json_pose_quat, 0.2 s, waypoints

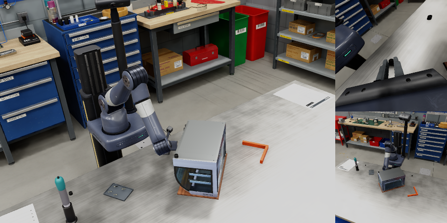R 360 154 23, -64 53 -56, 64 77 0, 17. Base. Camera 1658 -604 1088, -75 44 -50, 55 83 -9
{"arm": {"position": [0.360, 0.154, 0.023], "rotation": [0.441, -0.303, -0.830, -0.159], "gripper": 0.017}, "base": [0.000, 0.000, 0.000]}

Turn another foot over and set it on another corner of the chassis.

{"arm": {"position": [0.361, 0.152, 0.017], "rotation": [0.491, -0.292, -0.801, -0.178], "gripper": 0.015}, "base": [0.000, -0.001, 0.000]}
